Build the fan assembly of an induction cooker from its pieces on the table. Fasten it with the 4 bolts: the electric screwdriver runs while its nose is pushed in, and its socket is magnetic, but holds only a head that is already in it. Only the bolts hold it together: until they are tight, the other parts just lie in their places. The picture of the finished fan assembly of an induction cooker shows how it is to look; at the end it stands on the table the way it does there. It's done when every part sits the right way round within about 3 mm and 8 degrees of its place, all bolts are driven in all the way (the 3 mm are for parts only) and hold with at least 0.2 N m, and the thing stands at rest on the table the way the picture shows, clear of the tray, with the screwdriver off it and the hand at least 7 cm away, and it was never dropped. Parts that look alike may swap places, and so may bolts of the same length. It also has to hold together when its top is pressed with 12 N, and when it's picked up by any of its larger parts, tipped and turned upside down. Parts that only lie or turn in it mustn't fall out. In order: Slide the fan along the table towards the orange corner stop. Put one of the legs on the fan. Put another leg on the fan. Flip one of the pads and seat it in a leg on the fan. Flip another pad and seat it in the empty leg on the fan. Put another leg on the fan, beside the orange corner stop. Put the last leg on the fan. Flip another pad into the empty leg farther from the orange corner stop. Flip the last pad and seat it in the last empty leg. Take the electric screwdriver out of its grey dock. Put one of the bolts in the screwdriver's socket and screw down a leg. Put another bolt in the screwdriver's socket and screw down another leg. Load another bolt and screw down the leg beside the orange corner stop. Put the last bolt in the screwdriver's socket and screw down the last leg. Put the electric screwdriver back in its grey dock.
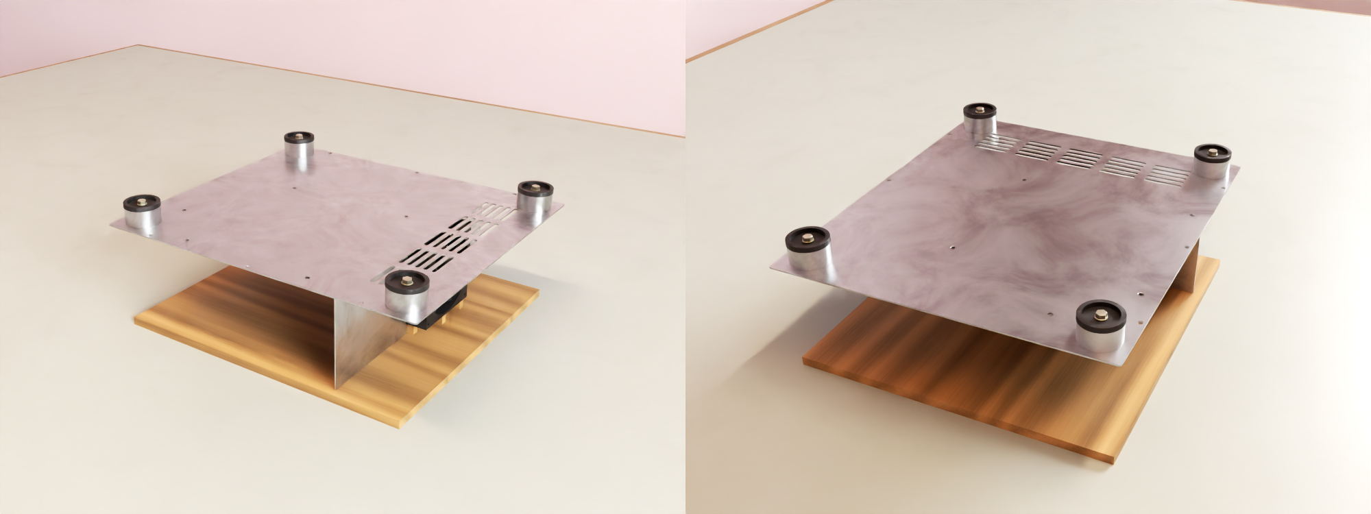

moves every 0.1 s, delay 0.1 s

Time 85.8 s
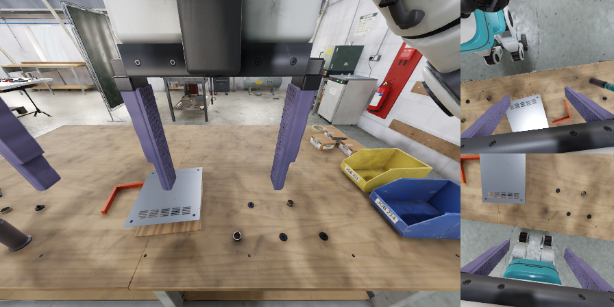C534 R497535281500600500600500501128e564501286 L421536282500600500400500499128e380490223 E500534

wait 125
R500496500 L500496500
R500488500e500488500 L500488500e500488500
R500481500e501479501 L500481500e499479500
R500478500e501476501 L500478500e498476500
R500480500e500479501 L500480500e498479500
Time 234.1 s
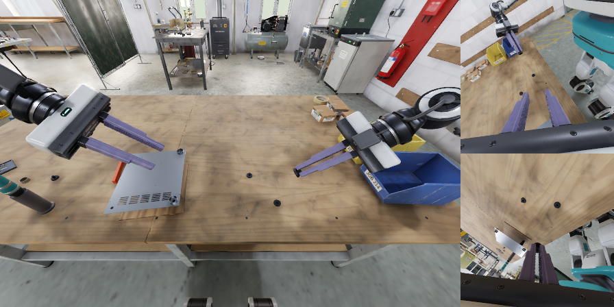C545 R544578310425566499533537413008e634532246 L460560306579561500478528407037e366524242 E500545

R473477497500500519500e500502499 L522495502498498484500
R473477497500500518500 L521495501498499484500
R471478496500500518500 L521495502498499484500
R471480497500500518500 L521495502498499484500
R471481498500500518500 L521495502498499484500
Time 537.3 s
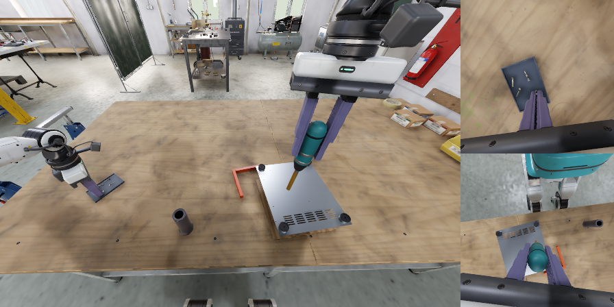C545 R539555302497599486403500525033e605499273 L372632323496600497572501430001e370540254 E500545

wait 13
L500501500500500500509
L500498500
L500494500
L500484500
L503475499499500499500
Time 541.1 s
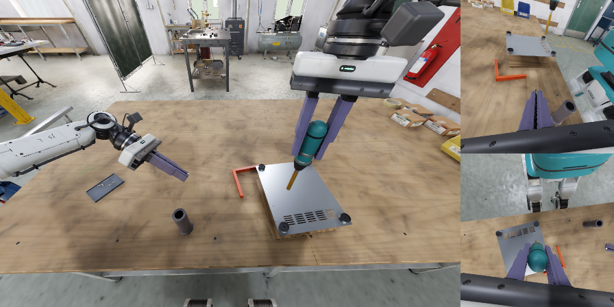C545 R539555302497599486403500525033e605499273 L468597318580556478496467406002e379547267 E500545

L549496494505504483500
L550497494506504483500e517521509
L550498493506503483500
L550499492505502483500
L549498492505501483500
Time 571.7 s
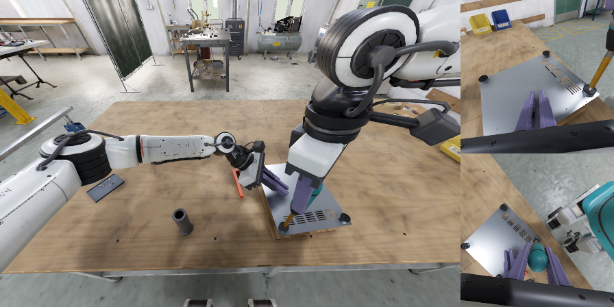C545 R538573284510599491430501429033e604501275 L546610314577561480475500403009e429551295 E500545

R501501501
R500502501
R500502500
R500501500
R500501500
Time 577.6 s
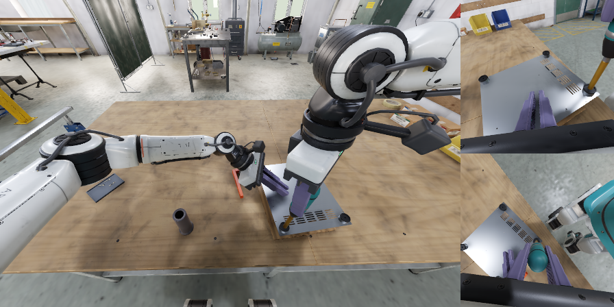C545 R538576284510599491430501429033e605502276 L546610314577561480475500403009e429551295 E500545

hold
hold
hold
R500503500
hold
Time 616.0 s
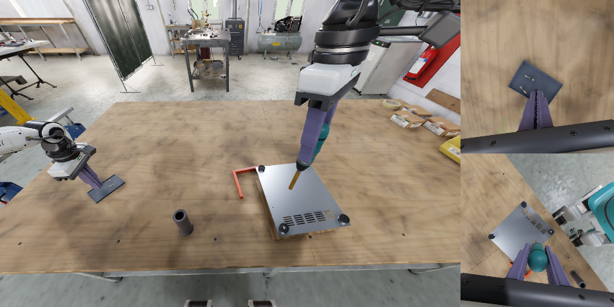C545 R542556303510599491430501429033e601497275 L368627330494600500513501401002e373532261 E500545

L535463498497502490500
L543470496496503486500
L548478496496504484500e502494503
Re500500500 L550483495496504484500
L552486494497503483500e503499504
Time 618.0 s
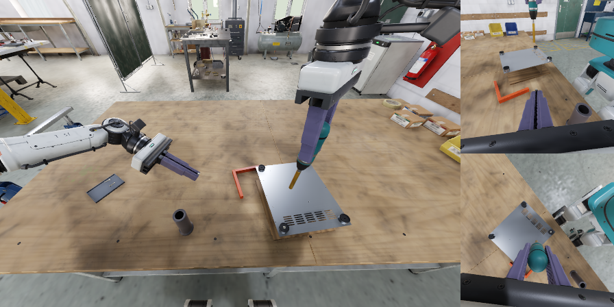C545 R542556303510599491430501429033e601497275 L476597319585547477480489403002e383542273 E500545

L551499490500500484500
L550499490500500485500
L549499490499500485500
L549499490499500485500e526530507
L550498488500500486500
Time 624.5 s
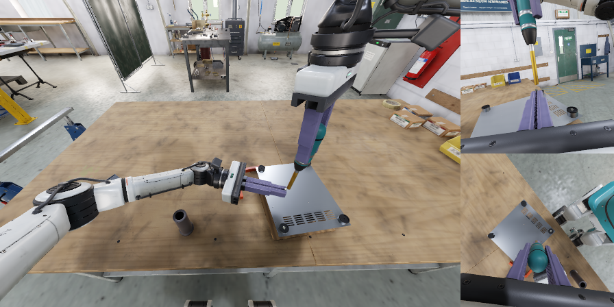C545 R541557304510599491430501429033e600498276 L540597305597500475475499403002e416574282 E500545

R498503502
R499502501
R499502500
R500502499
R500502499
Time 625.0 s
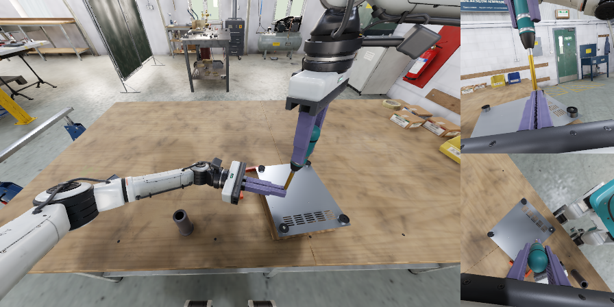C545 R540559305510599491430501429033e600498277 L540597305597500475475499403002e416574282 E500545

R500502499
R500502500 L500498500
R500502500 L500498500500500499509
R500501500500496500500
R501501500500488500500
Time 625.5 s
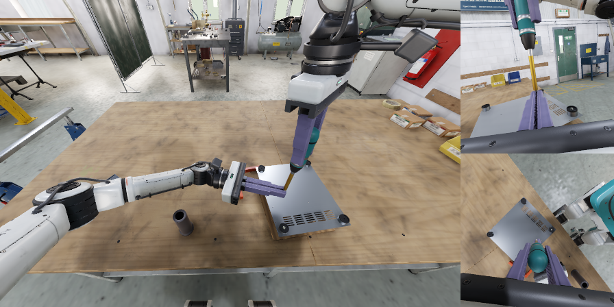C545 R540560305510599491430501429033e600499277 L540598305597501475475499403003e416573282 E500545

R501501500500482500500
R500501500500481500500
R500501500500481500500
R500500501500481500500
R500500501500481500500
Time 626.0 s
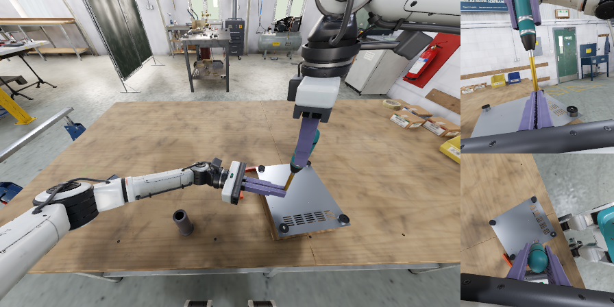C545 R540560305513599494454500411033e600500278 L540597305597500475475500403003e416574282 E500545

R500500501500481500500e501500499
R500500501501481500500
R500500501501481500500
R500500501500481500500
R500500501500481500500
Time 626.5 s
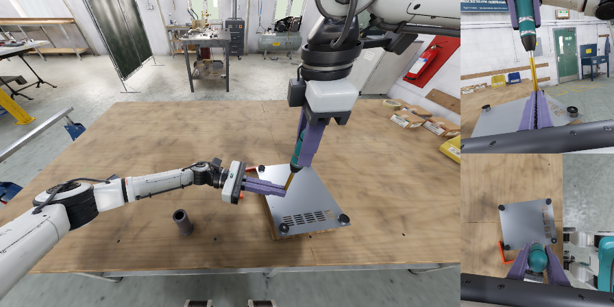C545 R540560306514599499490500401033e600501279 L540597306597500475475500403003e416574282 E500545

R500500500501481500500
R500500500501481500500
R500500501500481500500
R500500501500481500500
hold
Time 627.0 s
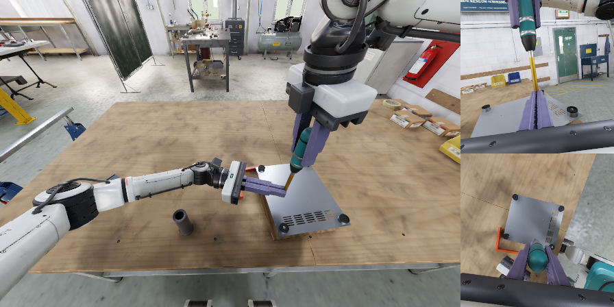C545 R540560306514599504527500404033e601503279 L540597305597500475475500403003e416574282 E500545

R501499500500506500500e500496498
R500499500500512500500
R500500500501507500500
hold
hold
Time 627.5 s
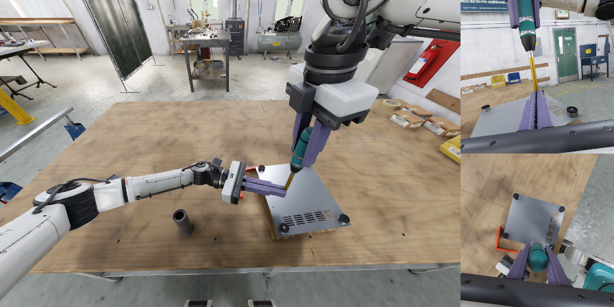C545 R540560306513599503526500403033e601503278 L540597305597500475475499403003e416574282 E500545

R500499500
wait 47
L500500500500500500523
hold
hold
hold
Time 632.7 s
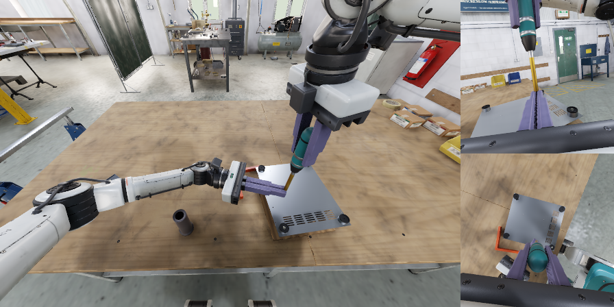C545 R540560306513599504525500403033e601503278 L540597305597500475475499403002e416574282 E500545

hold
hold
hold
R500497500 L497500501
R499493500 L494500502500500500484
R499487499 L488500503
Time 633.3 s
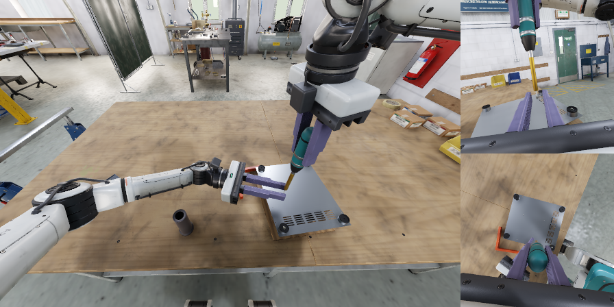C545 R540560306513599504525500403033e601503278 L539597306597500475475499403025e415574282 E500545

R502483499e499488494 L485501505500500501500
R514482496e508485485 L494504507502500506500
R528484493 L507507509504500513500
R539497490 L517508508504500516500
R544510488 L521509507504500517500
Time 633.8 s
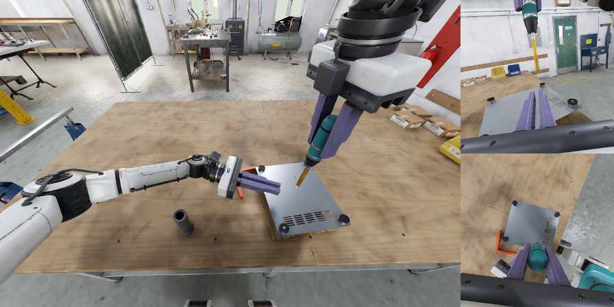C545 R549552304513599504526501403033e606499273 L538599310596513476475500403009e414568285 E500545

R543516488e534519473 L521509507505500518500
R542518488 L521508507505500518500
R542518488 L521507507505500517500e533457517
R543519488 L521506507505500517500
R540516488 L518505506504499516500
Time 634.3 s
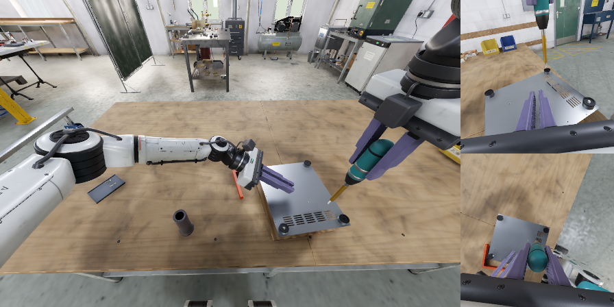C545 R573562297513599504526501403033e624511257 L550604313586546478475500403009e427549295 E500545

R534512489 L516505505503499514500
R523507493500499499500 L513503504503500509500
R514504496 L510502503502500505500
R506501498 L505501502
hold
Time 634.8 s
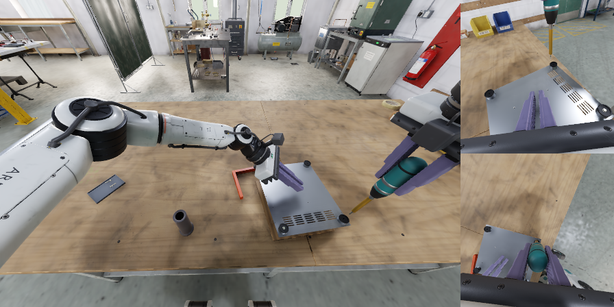C545 R587568293514599504526501404033e633521244 L557606316576562480475500403009e444535297 E500545

hold
hold
R500499500
hold
hold
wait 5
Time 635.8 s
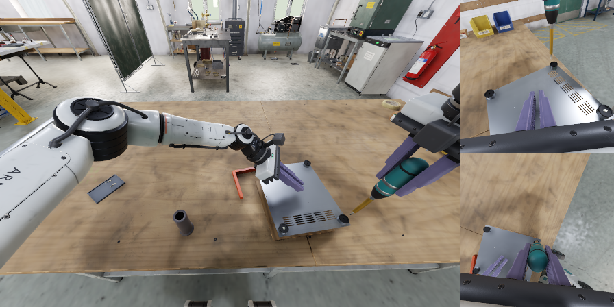C545 R587568293514599504526501404033e633521243 L558606316576562481475500403009e444535297 E500545

hold
hold
hold
hold
hold
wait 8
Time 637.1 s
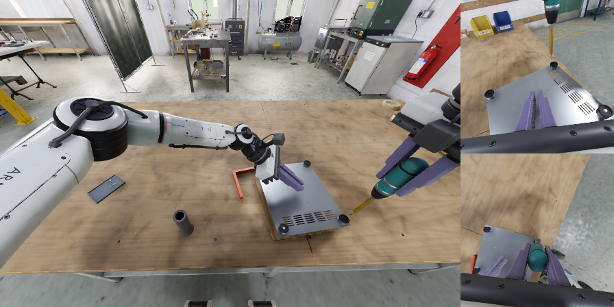C545 R587568293514599504526500404033e633521243 L558606316576562481475500403009e444535297 E500545

hold
hold
hold
hold
hold
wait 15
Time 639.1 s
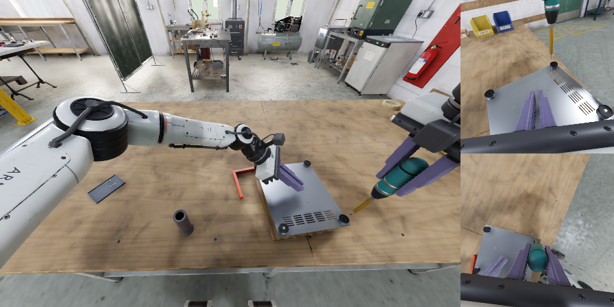C545 R587568293514599504526501404033e633521243 L558606316576562481475500403009e444535297 E500545

hold
hold
hold
hold
hold
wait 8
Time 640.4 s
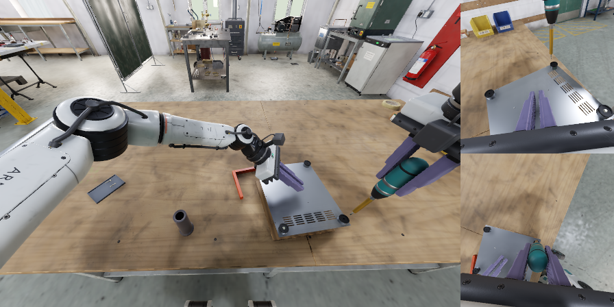C545 R587568293514599504526500404033e633521243 L558606316576562481475500403009e444535297 E500545

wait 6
R499500500 L501502499
R497500499 L501506499
R495501498 L501509499
R494502497 L501510499
R495502497 L501509499
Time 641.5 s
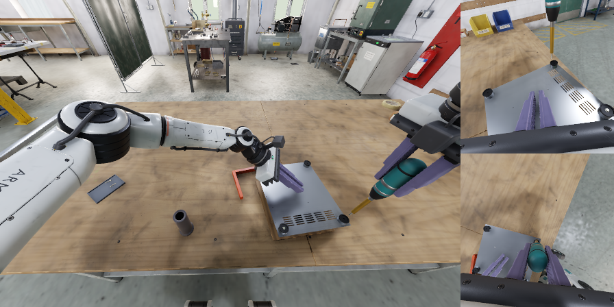C545 R586569293514599504526501404033e633521244 L558608315576562481475500403009e445537297 E500545

R496502498 L500508500
R497502499 L500506501
R498503500 L500504500
R499503500 L500503499
R500502500 L499504499
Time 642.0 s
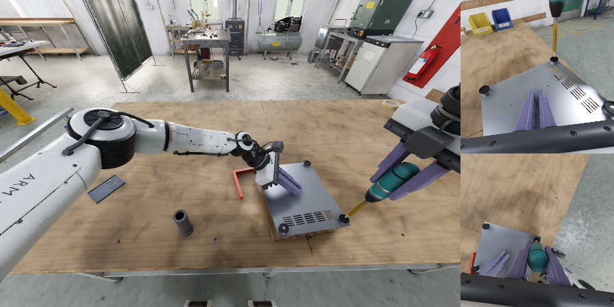C545 R584570292514599504526501404033e633521245 L558612315576561481476500403009e446540297 E500545

L499504500
R500500500 L499505500
hold
hold
hold
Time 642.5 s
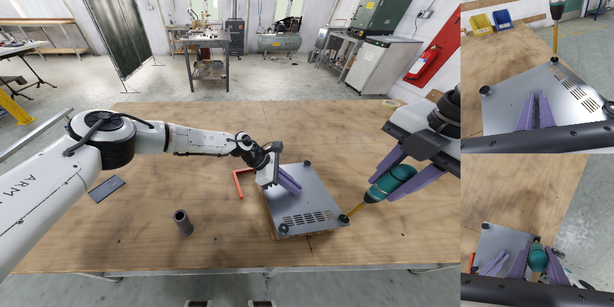C545 R584571292514599504526501404033e633521245 L558612316577561481476500403009e445541297 E500545

hold
hold
hold
hold
hold
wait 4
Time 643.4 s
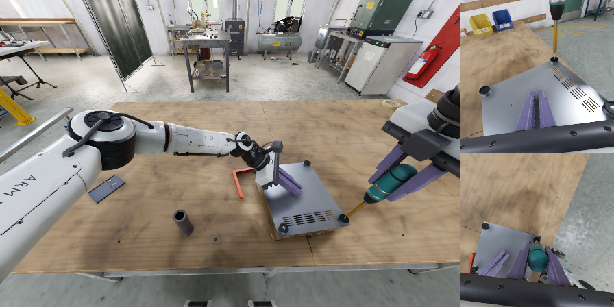C545 R584571292514599504526501404033e633521245 L558612316577561481476500403009e445541297 E500545

hold
hold
hold
hold
hold
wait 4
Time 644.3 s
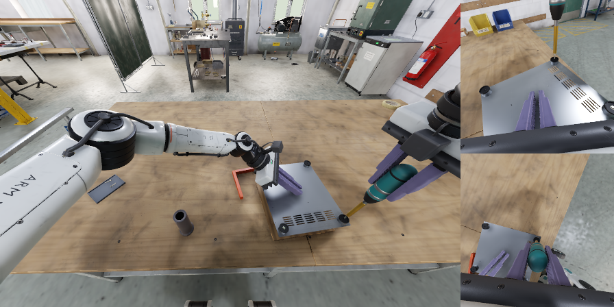C545 R584571292514599504526501404033e633521245 L558612316577561481476500403009e445541297 E500545

hold
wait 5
R501501500
hold
R500501500
R500501500
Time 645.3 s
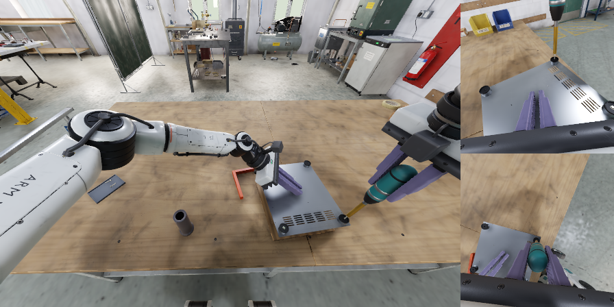C545 R584572292514599504526501404033e633521244 L558612316577561481476500403009e445541297 E500545

R500501500
R500501501
R500502501
R499502500
hold
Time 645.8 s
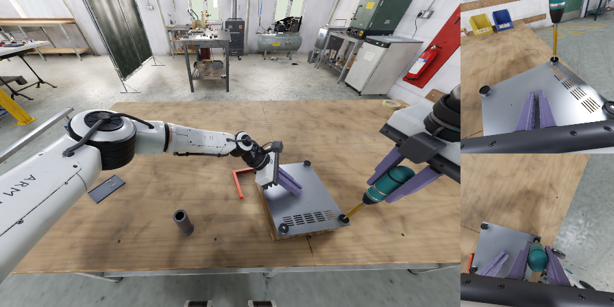C545 R584573292514599504526501404033e633522244 L558612316577561481476500403009e445541297 E500545

R500500500
hold
hold
hold
hold
hold
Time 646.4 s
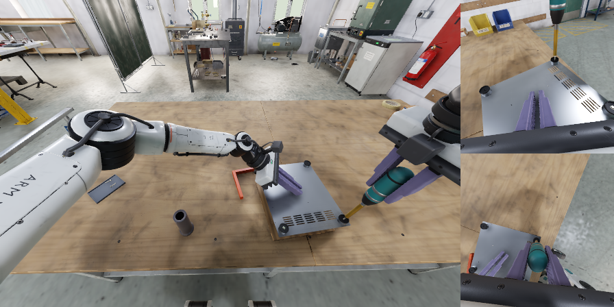C545 R584573292514599504526501404033e633522244 L558612316577561481476500403009e445541297 E500545

hold
hold
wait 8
R500500500
R500501500
R500502500
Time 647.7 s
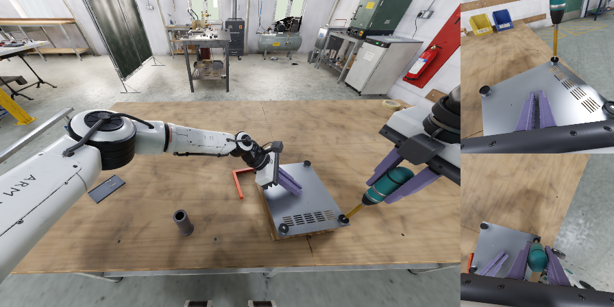C545 R584573292514599504526501404033e633522244 L558612316577561481476500403009e445541297 E500545

R500502500
R501502501
R501502501
R500502501
R500501501
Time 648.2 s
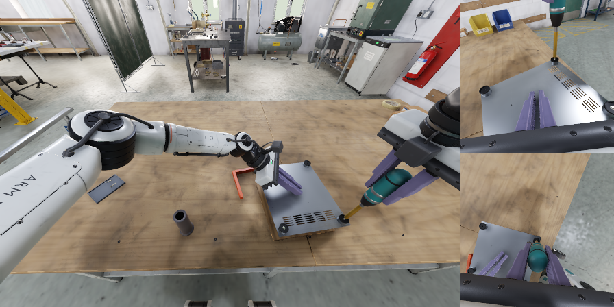C545 R584575292514599504526500404033e633522244 L558612316577561481476500403009e445541297 E500545

R500501501
R501501500
R501501500
R500501500
R500501500
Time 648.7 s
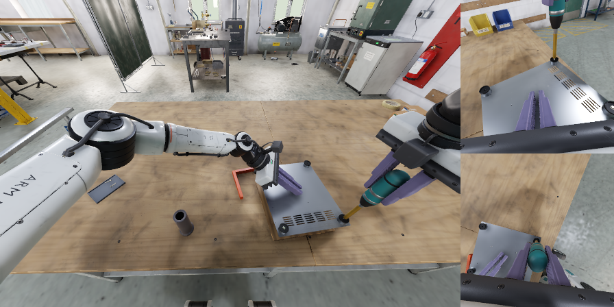C545 R584576292514599505526501404033e634523244 L558612316577561481476500403009e445541297 E500545

hold
hold
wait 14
R500502501
R500503501
R500504501
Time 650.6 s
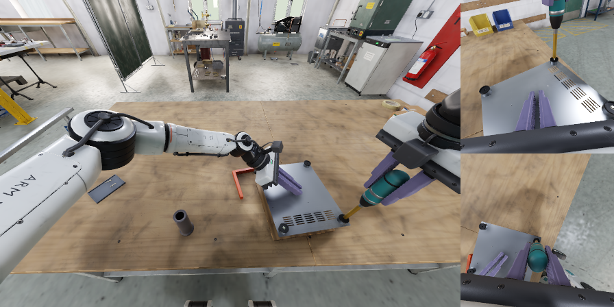C545 R584576292514599505526501404033e634523244 L558612316577561481476500403009e445541297 E500545

L500505499
hold
hold
R500503500
hold
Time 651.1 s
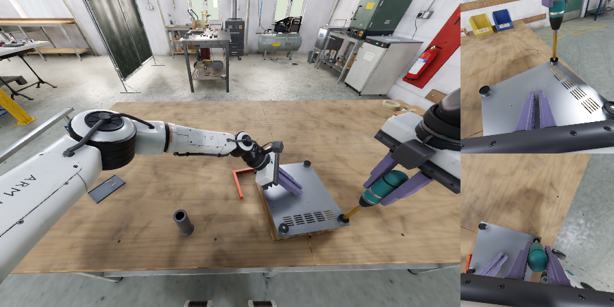C545 R584576292514599504526501404033e634523244 L559612316577561481476500403009e446541297 E500545

R500504501
R500504501499500501500
hold
hold
hold
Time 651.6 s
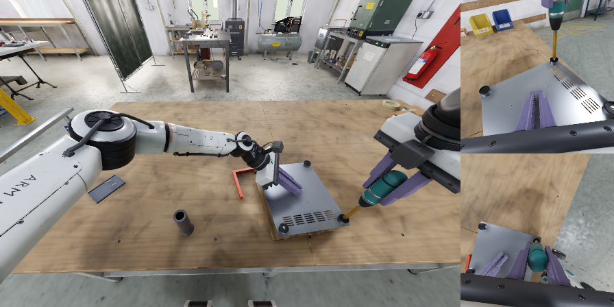C545 R584577292514599504526500404033e633523244 L559612316577561481476500403009e446541297 E500545

hold
hold
hold
hold
hold
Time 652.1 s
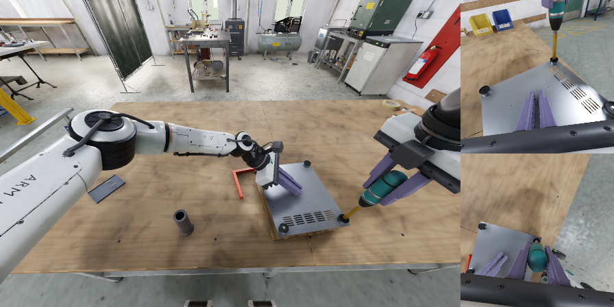C545 R584577292514599504526500404033e633523244 L559612316577561481476500403009e446541297 E500545

R500504500
hold
hold
hold
hold
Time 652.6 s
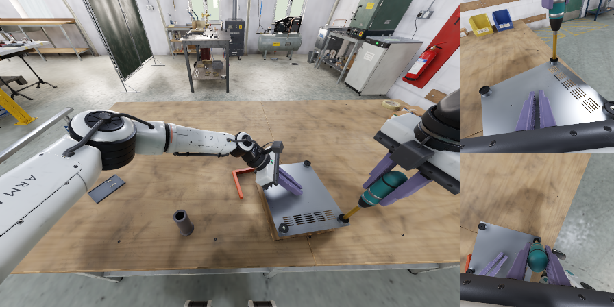C545 R584577292514599504526500404033e634523244 L559612316577561481476500403009e446541297 E500545

R500504501
hold
hold
R500503500
hold
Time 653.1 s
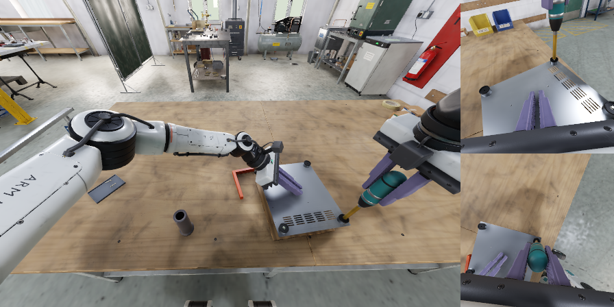C545 R584577292514599504526500404033e634523244 L559612316577561481476500403009e446541297 E500545

hold
hold
R500504501
hold
hold
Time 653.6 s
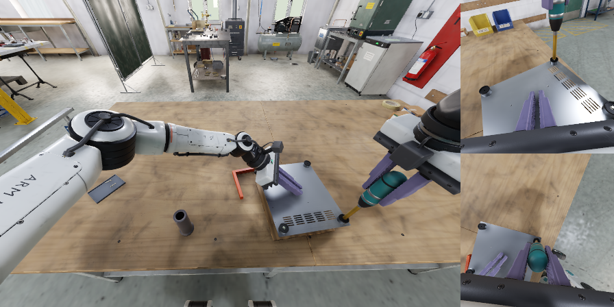C545 R584577292514599504526500404033e634523244 L559612316577561481476500403009e446541297 E500545

R500503500
hold
hold
R500503500
hold
